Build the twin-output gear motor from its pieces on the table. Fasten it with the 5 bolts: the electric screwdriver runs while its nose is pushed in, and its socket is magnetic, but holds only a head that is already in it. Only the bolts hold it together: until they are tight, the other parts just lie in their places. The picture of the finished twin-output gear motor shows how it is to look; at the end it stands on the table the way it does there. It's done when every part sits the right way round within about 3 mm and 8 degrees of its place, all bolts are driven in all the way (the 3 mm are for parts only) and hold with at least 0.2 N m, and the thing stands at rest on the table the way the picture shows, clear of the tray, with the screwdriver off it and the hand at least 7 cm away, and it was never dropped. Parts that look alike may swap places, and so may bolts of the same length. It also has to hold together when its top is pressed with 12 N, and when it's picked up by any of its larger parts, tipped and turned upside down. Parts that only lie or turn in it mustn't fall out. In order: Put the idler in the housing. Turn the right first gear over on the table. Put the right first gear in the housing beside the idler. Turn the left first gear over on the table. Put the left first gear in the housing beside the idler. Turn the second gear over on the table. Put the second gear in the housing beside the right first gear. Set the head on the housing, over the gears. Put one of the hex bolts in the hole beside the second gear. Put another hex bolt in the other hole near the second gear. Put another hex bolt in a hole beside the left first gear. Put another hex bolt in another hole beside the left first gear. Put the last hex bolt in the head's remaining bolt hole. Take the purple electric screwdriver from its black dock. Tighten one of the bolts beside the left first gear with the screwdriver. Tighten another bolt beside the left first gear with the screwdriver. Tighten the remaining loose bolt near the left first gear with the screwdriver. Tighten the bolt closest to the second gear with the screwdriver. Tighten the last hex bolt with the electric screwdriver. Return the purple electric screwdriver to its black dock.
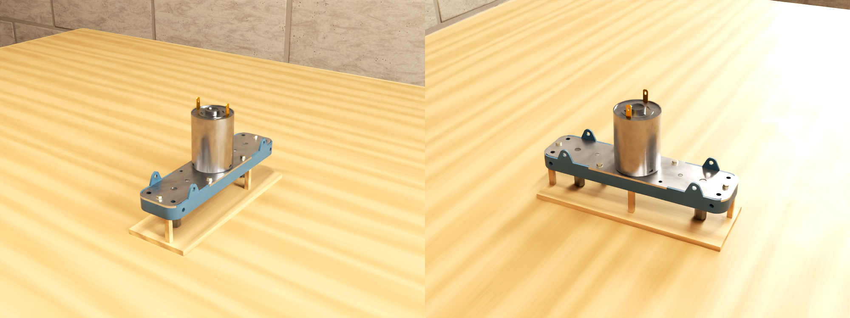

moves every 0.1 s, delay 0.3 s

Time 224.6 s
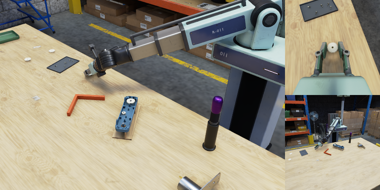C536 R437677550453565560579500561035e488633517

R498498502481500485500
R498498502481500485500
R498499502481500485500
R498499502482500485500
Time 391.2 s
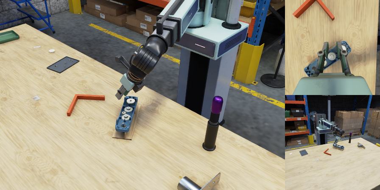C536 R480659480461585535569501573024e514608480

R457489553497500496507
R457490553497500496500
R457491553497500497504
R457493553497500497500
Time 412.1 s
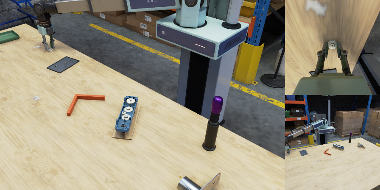C536 R368678622499600500566501575026e393618616

hold
R500501500500500500503
hold
hold
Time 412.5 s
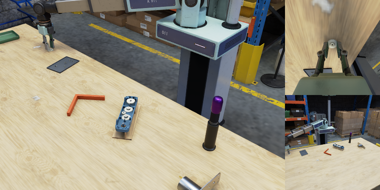C536 R368678622499600500556501583025e393618616

R500500500500500500494
hold
hold
hold
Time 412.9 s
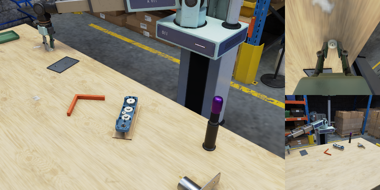C536 R368678622499600500556501583029e393618616

hold
hold
hold
hold
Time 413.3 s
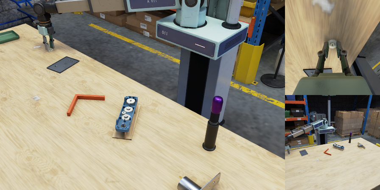C536 R368678622499600500556501583023e393618616

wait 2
R500501500
R501502500
R500503500
R500503500
R500503500
R500503500
R500503500
R500503500
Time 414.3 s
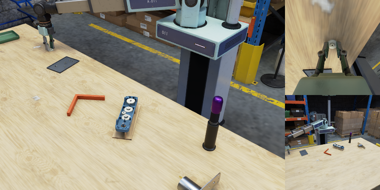C536 R369679622499600500556501583023e393618616

R500500500
hold
hold
hold
hold
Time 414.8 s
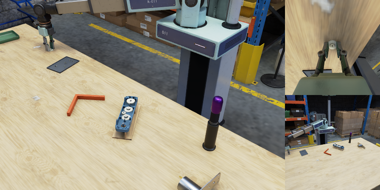C536 R369680622499600500556501583023e393619616

hold
hold
R500500500500500500487
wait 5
R500500500500500500495
R500500500500500500504
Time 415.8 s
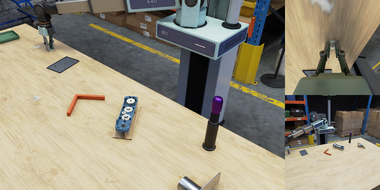C536 R369680622499600500556501583015e393619616

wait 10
R500499500
R500495500
R501490497
R505485492500498500500
R511482482500496500500
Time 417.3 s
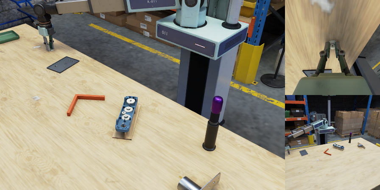C536 R369680622499600500556501583015e393618616

R520481471500494500500
R528483460500492500500
R535486452500491500500
R538489446500490500500
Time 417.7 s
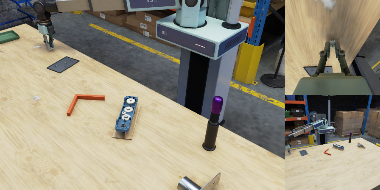C536 R370675620499600500554501584015e395615614

R539490445500489500500
R539491445499489500500
R539490445499489500500
R539490445499489500500
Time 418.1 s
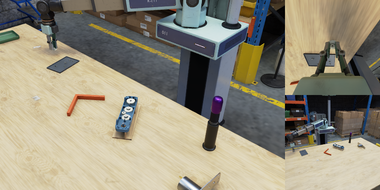C536 R380670604499600500545500589015e406610600

R539490444500489500500
R539491444500489500500
R539492444500489499500
R539494445499488499500
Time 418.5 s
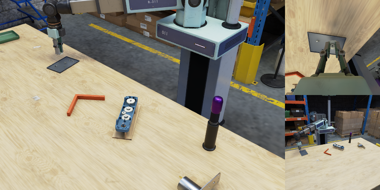C536 R395667583499600500532501595015e422606580

R538496445499488499500
R538497444499489500500
R538496444499489500500
R539496444500489500500
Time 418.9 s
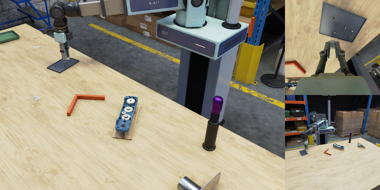C536 R407664566499600500520500598015e432605567

R540495444500489500500
R541494444500489500500
R541494444499489499500
R540494445499488499500
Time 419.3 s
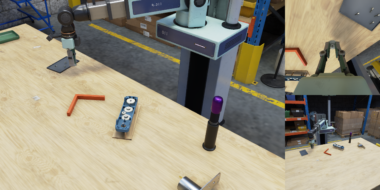C536 R421663544499600500505500600015e448603548

R540494445499488499500
R539494445499489500500
R539496445499489500500
R538497445499489500500
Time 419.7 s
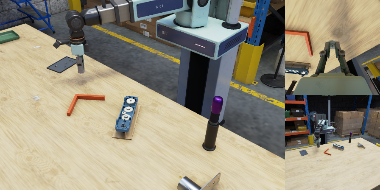C536 R433661527499600500494500600015e457602536

R538498444499489500500
R537499444500489499500
R537499443500489499500
R538500442499489499500
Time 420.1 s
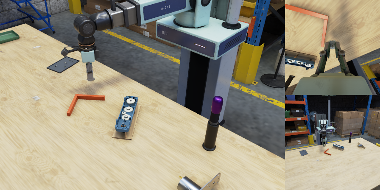C536 R446659508499600499480500598015e468600521

R539501443499488500500
R540501443499488500500
R540500443499489500500
R540500443499489499500
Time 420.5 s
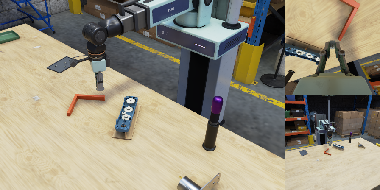C536 R459659489500600500468500595015e478600505

R539501444500489499500
R534505450500490499500
R528510459500492500500
R519513471499494500500
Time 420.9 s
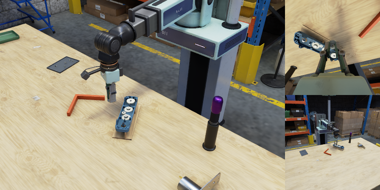C536 R473659469499600499455501589015e489600489

R511513483
R504510492
hold
hold
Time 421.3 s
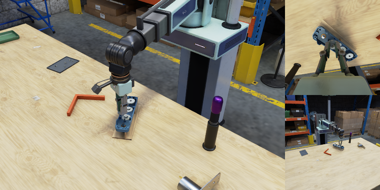C536 R483662454500600499446500584015e496603476

R500501500
hold
hold
hold
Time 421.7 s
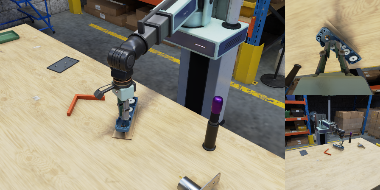C536 R484665452500600499445501584015e497605474

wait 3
R500502500501501499500
R501505501502502499500
R501506501503502499500
hold
R500502500
R500501500
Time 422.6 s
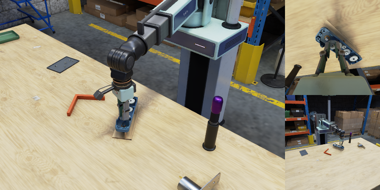C536 R484666452501600500446500584015e496605474

hold
hold
hold
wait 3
R501500500500500501500
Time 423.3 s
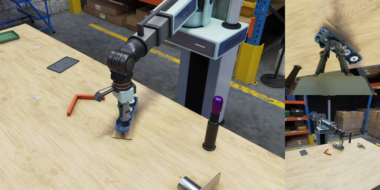C536 R484666452501600501447499585015e496606473

R501501500500500502500
R501502500500500503500
hold
R500502500
hold
R500502500
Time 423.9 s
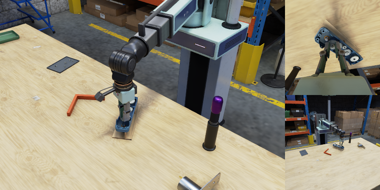C536 R484667452499600502447498585015e497607473

hold
R500502500
R500502500
R500502500
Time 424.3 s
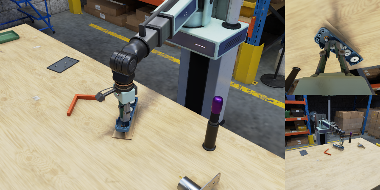C536 R484667452498600502447498585015e498607473

R500502500
hold
R500500500
hold
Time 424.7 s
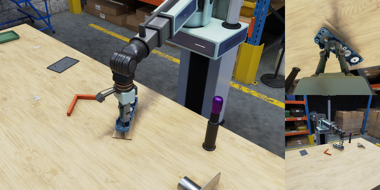C536 R484668452498600502447498585015e498607473

hold
hold
hold
hold
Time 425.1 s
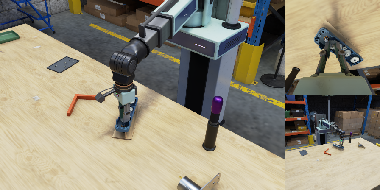C536 R484668452498600502447498585015e498607473

hold
R500499500
R500498500500503500500
R500498500500509500500
